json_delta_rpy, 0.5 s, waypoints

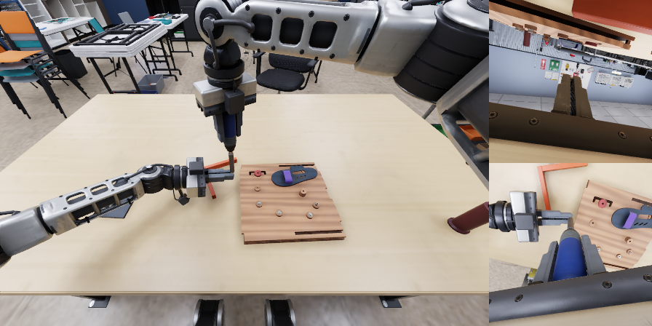R 450 36 998, 2 1 -100, 50 -86 0, 32. L 448 45 846, 22 -96 -19, 97 23 -1, 3. Base. Head 0 47. Camera 120 0 1249, 68 0 -73, 0 -100 0

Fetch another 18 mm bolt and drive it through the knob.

{"right": {"position": {"x": -4.0, "y": -2.6, "z": 13.4}, "rotation": {"roll": 0.3, "pitch": 0.1, "yaw": 0.0}, "grip": 0.20}, "left": {"position": {"x": -0.4, "y": 0.0, "z": -0.2}, "rotation": {"roll": -0.1, "pitch": 0.0, "yaw": 0.0}, "grip": 0.00}, "base": {"forward": -0.2, "left": 0.0, "turn_left": 0.0}}
